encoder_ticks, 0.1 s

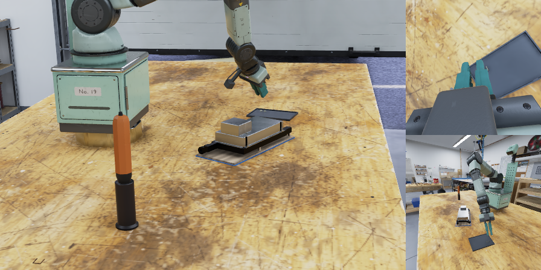R joints -5 63 32 111 -15 -15 -21, 423 327 74, 22 61 -76, 80 -56 -21, 11. Camera 637 -1728 570, -19 94 -30, 98 19 -2
1995,2766,2417,3308,1879,1872,1805,11

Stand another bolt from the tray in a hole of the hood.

1948,2741,2382,3285,1970,1930,1862,11
